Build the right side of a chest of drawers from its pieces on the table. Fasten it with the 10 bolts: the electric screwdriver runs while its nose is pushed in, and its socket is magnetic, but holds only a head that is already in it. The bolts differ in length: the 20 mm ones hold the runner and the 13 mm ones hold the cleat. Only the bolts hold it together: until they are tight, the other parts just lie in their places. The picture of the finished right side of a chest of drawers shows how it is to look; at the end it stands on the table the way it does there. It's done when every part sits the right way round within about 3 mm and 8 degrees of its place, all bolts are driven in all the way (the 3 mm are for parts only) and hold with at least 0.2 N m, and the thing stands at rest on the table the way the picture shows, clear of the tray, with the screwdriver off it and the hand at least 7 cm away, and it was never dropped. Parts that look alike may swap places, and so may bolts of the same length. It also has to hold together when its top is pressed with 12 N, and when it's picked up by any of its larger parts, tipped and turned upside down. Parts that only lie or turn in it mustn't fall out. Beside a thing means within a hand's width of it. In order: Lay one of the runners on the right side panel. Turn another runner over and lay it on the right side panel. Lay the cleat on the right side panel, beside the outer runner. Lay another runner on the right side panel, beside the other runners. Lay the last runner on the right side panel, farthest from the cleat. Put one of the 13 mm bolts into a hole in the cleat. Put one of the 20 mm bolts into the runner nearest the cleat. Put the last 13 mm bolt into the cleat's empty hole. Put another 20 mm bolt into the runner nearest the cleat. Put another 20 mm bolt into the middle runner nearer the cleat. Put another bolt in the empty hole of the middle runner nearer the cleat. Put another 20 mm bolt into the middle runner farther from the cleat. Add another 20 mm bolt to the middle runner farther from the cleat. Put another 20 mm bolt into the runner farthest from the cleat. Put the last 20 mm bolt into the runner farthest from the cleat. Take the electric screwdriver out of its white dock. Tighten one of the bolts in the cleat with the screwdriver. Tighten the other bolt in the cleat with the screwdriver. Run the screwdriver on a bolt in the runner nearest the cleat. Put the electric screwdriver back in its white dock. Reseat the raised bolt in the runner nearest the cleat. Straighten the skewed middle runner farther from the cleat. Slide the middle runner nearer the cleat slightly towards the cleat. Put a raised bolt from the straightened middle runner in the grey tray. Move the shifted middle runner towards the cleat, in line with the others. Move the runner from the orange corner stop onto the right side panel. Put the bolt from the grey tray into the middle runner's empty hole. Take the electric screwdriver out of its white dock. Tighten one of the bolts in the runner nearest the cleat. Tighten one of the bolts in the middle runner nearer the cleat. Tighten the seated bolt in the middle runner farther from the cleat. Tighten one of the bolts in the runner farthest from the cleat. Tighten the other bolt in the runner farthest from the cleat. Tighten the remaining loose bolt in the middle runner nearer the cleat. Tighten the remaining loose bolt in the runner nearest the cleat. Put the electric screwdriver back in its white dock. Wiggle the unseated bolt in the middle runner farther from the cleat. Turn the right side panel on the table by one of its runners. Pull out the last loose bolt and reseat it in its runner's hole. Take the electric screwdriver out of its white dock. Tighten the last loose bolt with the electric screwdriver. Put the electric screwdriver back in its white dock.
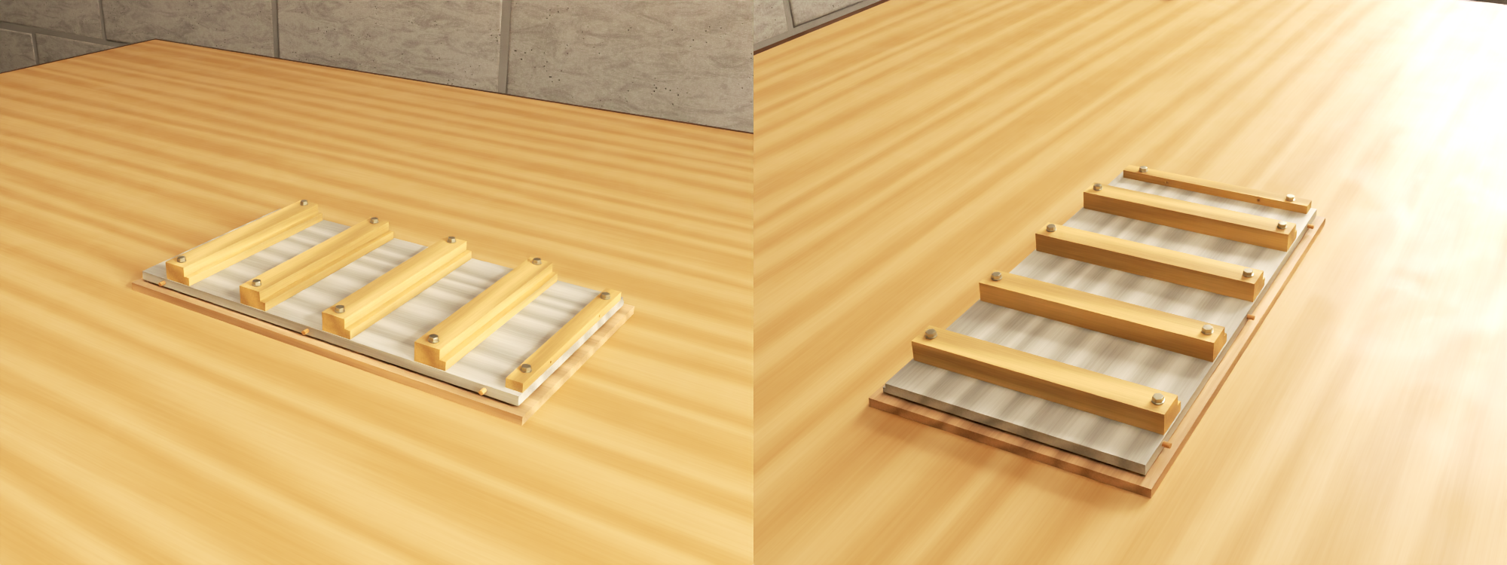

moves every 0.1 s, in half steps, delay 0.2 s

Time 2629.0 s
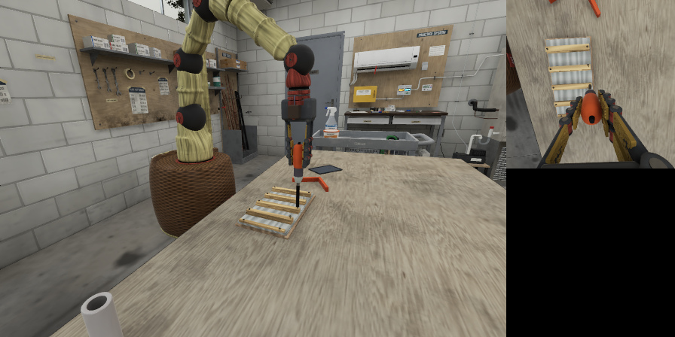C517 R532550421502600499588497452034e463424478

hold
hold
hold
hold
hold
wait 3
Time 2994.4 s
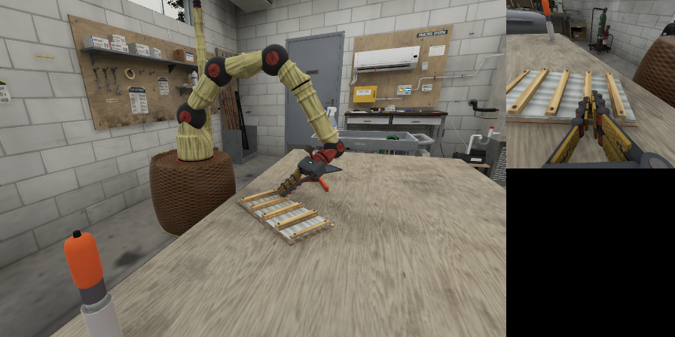C517 R524587446423548458447487583003e518469488

hold
hold
hold
hold
hold
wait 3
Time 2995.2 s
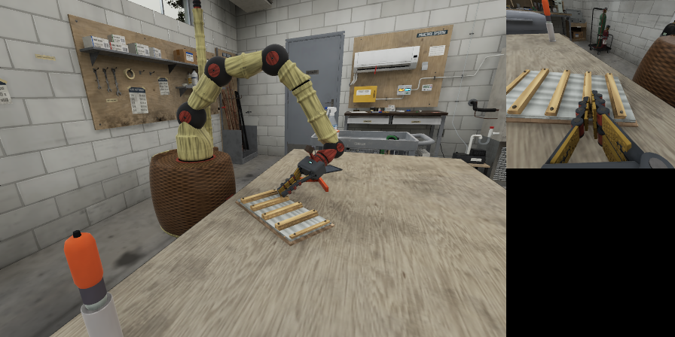C517 R524587446423548458447487583003e518469488

hold
hold
hold
hold
hold
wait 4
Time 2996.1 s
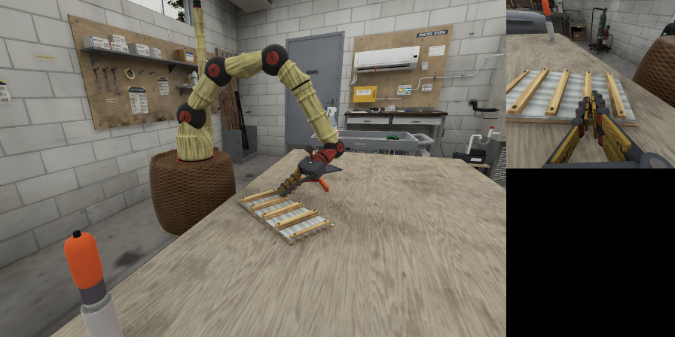C517 R524587446423548458446487583003e518469488

hold
hold
hold
hold
hold
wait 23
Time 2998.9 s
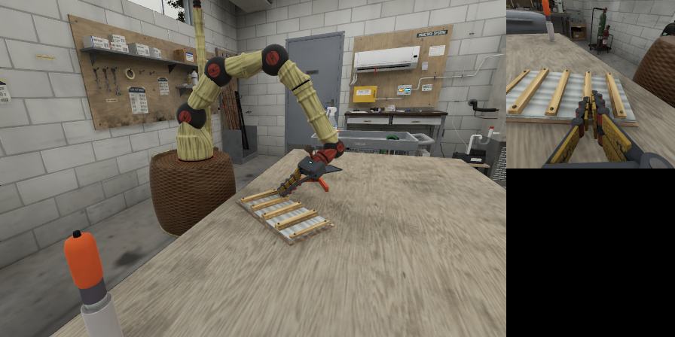C517 R524587446423548458446487583003e518469488

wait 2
R499502497501500496500
R499502497503500493500
R497502497505500493500
R496500499505498493500
R496500499505498491500
R497500497505500491500
